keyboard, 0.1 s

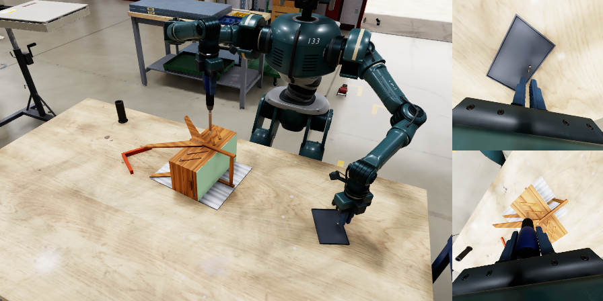R -52 507 1012, 0 100 0, 51 0 -86, 35. L 399 807 677, 0 100 0, 95 0 33, 9. Base. Camera 860, 1 61 79, 100 -1 0

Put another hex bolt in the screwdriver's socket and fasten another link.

R> f2 x34
